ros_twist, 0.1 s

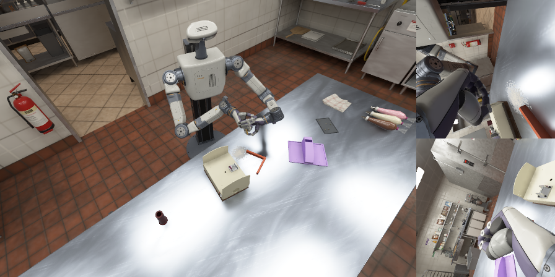R 540 137 285, 59 78 20, 81 -55 -21, 0, tips 15 31 122, 20 38 121, 4 34 118, -10 38 74, -22 37 73. L 481 137 99, 44 -71 -54, 86 52 2, 0, tips 17 -39 107, 19 -52 108, 7 -43 71, -10 -40 63, -22 -40 56. Base. Camera 1245 -323 1075, -64 17 -75, 32 94 -7

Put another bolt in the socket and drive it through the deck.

right_twist: {linear: {x: 0.001, y: -0.003, z: 0.015}, angular: {x: 0.00, y: 0.00, z: 0.00}}
right_gripper: {position: 0.000}
right_thumb: {thumb_x: 0.000, thumb_y: 0.000, thumb_z: 0.000}
right_index: {index_x: 0.000, index_y: 0.000, index_z: 0.000}
right_middle: {middle_x: 0.000, middle_y: 0.000, middle_z: 0.000}
right_ring: {ring_x: 0.000, ring_y: 0.000, ring_z: 0.000}
right_little: {little_x: 0.000, little_y: 0.000, little_z: 0.000}
left_twist: {linear: {x: 0.000, y: 0.000, z: 0.000}, angular: {x: 0.00, y: 0.00, z: 0.00}}
left_gripper: {position: 0.000}
left_thumb: {thumb_x: 0.000, thumb_y: 0.000, thumb_z: 0.000}
left_index: {index_x: 0.000, index_y: 0.000, index_z: 0.000}
left_middle: {middle_x: 0.000, middle_y: 0.000, middle_z: 0.000}
left_ring: {ring_x: 0.000, ring_y: 0.000, ring_z: 0.000}
left_little: {little_x: 0.000, little_y: 0.000, little_z: 0.000}
cmd_vel: {linear: {x: 0.000, y: 0.000}, angular: {z: 0.00}}
